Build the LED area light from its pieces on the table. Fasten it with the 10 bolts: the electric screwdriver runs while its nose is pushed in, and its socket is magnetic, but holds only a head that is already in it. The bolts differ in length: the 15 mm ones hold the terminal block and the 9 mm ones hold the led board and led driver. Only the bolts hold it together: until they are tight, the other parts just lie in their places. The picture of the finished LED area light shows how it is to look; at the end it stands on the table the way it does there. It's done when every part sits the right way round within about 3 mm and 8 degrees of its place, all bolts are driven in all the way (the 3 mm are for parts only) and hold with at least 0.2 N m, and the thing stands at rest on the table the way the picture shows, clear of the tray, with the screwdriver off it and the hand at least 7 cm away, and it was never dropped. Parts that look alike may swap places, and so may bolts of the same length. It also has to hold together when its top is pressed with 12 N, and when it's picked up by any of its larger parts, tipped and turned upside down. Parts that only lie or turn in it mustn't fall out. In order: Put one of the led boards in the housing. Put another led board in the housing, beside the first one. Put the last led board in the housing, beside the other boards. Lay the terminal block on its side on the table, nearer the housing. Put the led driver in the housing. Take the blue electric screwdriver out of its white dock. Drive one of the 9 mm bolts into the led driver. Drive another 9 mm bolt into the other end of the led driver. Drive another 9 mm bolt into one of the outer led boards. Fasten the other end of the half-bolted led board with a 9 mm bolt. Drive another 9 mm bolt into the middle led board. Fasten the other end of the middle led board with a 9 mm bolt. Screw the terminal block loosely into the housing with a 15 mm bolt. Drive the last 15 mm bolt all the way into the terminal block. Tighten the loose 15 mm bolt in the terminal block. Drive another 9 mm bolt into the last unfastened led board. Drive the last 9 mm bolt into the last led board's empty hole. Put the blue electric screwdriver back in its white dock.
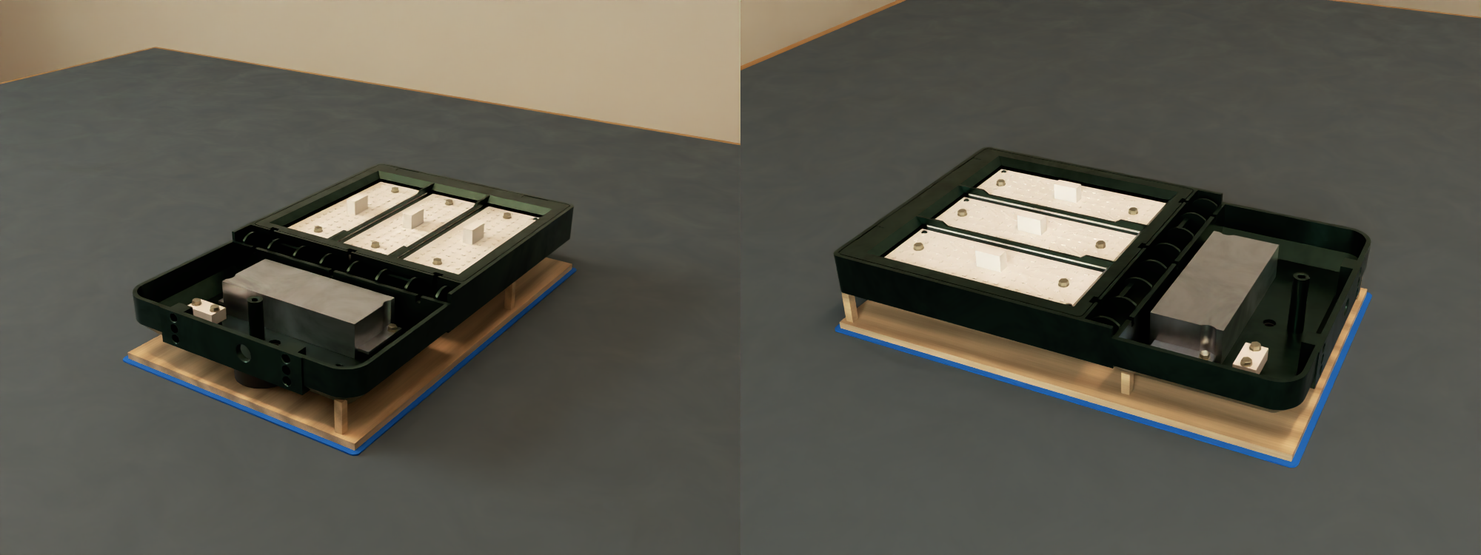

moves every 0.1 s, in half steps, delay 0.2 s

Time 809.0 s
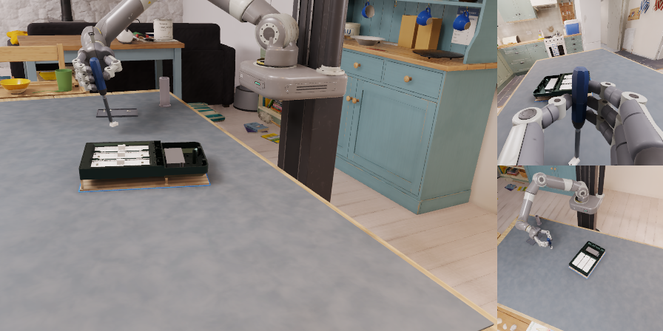C522 R391574598532523408406518472021t500476676i530520678m500520678r470520677e446495680

R555484439500486500500
R554484438500486500500
R554482436500488500500
R555480435500488500500
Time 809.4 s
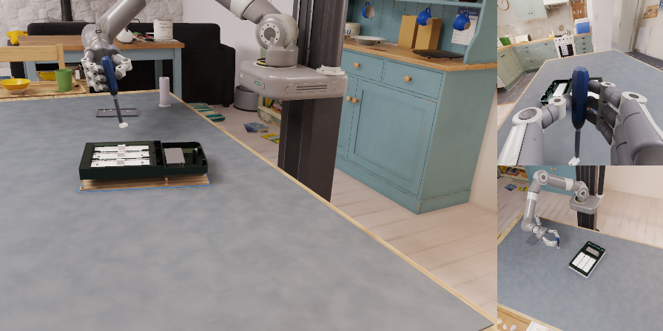C522 R403571585540523411409518463021t500476676i530520678m500520678r470520677e447489675

R555482435500488500500
R554484436500488500500
R556482437500488500500
R559480438500488500500
